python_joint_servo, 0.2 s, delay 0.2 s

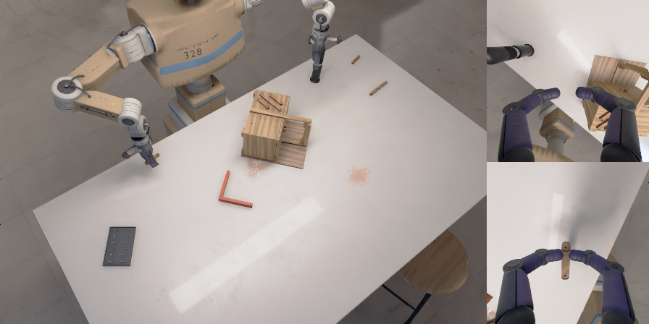R joints 110 72 -121 127 -75 -4 -45, 275 -408 810, 1 0 -100, -99 -14 -1, 7, tips 0 -15 129, 0 9 130. L joints 142 37 -129 105 -75 35 -70, 385 324 1008, 1 0 -100, 78 -63 0, 22, tips 0 19 130, 0 -19 131. Torso joints 436. Base. Camera 1191 -621 2135, -44 33 -84, 59 81 0
right.servo_j([1.921, 1.258, -2.120, 2.217, -1.306, -0.077, -0.791])
right.gripper.move(0.007)
right.move_thumb(0.000, -0.015, 0.129)
right.move_index(0.000, 0.009, 0.130)
left.servo_j([2.487, 0.649, -2.260, 1.826, -1.311, 0.606, -1.228])
left.gripper.move(0.022)
left.move_thumb(0.000, 0.019, 0.130)
left.move_index(0.000, -0.019, 0.131)
torso.move(0.436)
base.move(0.000, 0.000, 0.000)

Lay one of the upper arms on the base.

right.servo_j([2.125, 1.017, -2.129, 2.103, -1.347, 0.166, -0.516])
right.gripper.move(0.000)
right.move_thumb(0.000, -0.007, 0.125)
right.move_index(0.000, -0.004, 0.122)
left.servo_j([2.491, 0.648, -2.259, 1.825, -1.314, 0.609, -1.230])
left.move_thumb(0.000, 0.020, 0.130)
left.move_index(0.000, -0.019, 0.130)
torso.move(0.435)
